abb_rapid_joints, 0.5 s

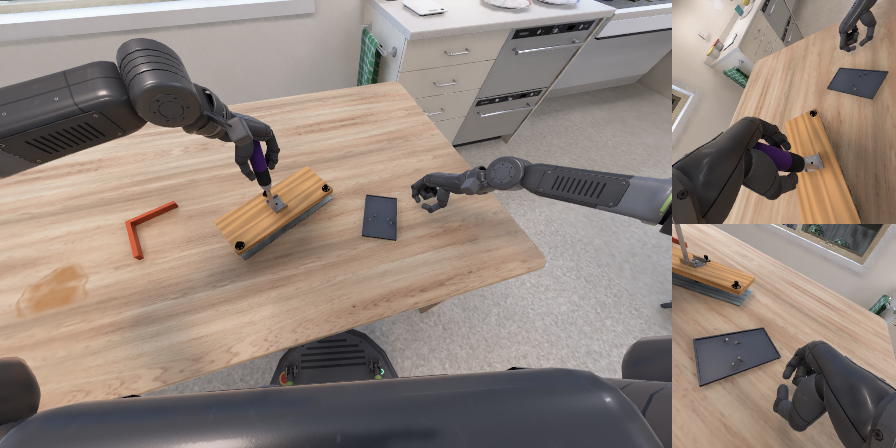R joints 97 66 -119 98 115 -25 -12, 482 -270 34, -13 28 -95, 87 49 2, 2, tips 17 35 106, 18 59 107, 6 43 74, -10 40 66, -22 39 60. L joints 102 49 -88 114 78 -67 31, 475 133 207, -3 10 -99, -80 59 8, 34, tips 15 -21 124, 23 -70 125, 6 -70 125, -10 -43 56, -22 -42 51. Torso joints 241. Base. Head -3 53. Camera 108 -5 555, 53 -3 -85, -6 -100 0
T_ROB_R: MoveAbsJ [96.8,65.8,-118.9,97.9,115.3,-25.4,-12.3], vmax, fine, tool0;
T_ROB_R: g_MoveTo 1.6;
T_ROB_R: Set_thumb [17.5,34.5,106.4];
T_ROB_R: Set_index [18.3,59.0,107.4];
T_ROB_R: Set_middle [6.1,43.3,74.3];
T_ROB_R: Set_ring [-9.6,40.4,66.4];
T_ROB_R: Set_little [-21.6,39.4,59.9];
T_ROB_L: MoveAbsJ [102.0,48.8,-88.4,114.3,78.2,-67.5,31.2], vmax, fine, tool0;
T_ROB_L: g_MoveTo 33.5;
T_ROB_L: Set_thumb [14.5,-21.2,124.2];
T_ROB_L: Set_index [23.0,-69.9,125.2];
T_ROB_L: Set_middle [6.2,-69.7,125.2];
T_ROB_L: Set_ring [-10.3,-42.9,55.7];
T_ROB_L: Set_little [-21.7,-41.9,51.0];
Set_torso [241.1];
Set_base [0.0,0.0,0.0];
Set_head [-3.4,52.8];

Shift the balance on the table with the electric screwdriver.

T_ROB_R: MoveAbsJ [96.8,65.8,-118.9,97.9,115.2,-25.4,-12.2], vmax, fine, tool0;
T_ROB_R: g_MoveTo 1.2;
T_ROB_R: Set_thumb [17.5,34.6,106.4];
T_ROB_R: Set_index [18.1,59.1,107.3];
T_ROB_R: Set_middle [6.1,43.2,74.3];
T_ROB_R: Set_ring [-9.7,40.2,65.7];
T_ROB_R: Set_little [-21.5,39.4,59.5];
T_ROB_L: MoveAbsJ [101.6,48.8,-88.7,114.4,77.8,-67.3,31.3], vmax, fine, tool0;
T_ROB_L: g_MoveTo 34.7;
T_ROB_L: Set_thumb [14.5,-19.9,124.2];
T_ROB_L: Set_index [23.4,-69.7,125.2];
T_ROB_L: Set_middle [6.2,-69.8,125.2];
T_ROB_L: Set_ring [-10.3,-43.0,55.5];
T_ROB_L: Set_little [-21.3,-41.9,51.2];
